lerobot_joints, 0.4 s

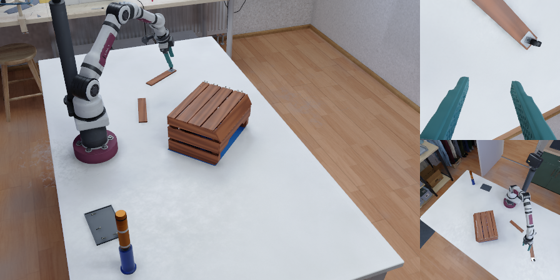R joints -43 44 78 -14 41 58, 427 386 140, 31 24 -92, 34 87 35, 54. Camera -82 -1475 1144, 28 74 -61, 94 -35 2
{"j1.pos": -42.7, "j2.pos": 43.6, "j3.pos": 78.3, "j4.pos": -13.8, "j5.pos": 41.1, "j6.pos": 57.7, "grip.pos": 67}

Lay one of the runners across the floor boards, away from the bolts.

{"j1.pos": -47.1, "j2.pos": 51.5, "j3.pos": 68.1, "j4.pos": -15.4, "j5.pos": 50.4, "j6.pos": 41.8, "grip.pos": 67}
